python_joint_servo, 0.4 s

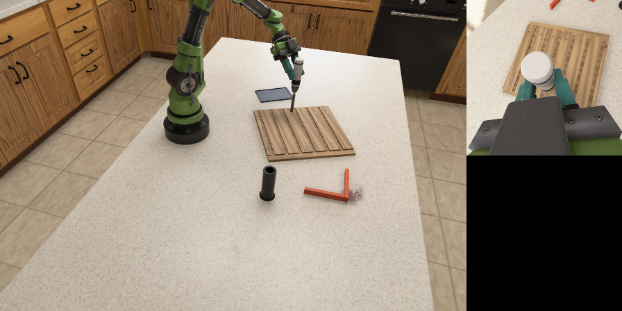R joints -51 18 3 108 -75 81 97, 356 210 192, 56 -47 -69, -64 -77 0, 33. Camera 465 -930 772, -22 72 -66, 95 30 1
arm.servo_j([-0.884, 0.316, 0.047, 1.887, -1.313, 1.413, 1.691])
arm.gripper.move(0.033)

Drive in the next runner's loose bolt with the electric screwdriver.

arm.servo_j([-0.882, 0.315, 0.048, 1.904, -1.316, 1.400, 1.709])
arm.gripper.move(0.023)
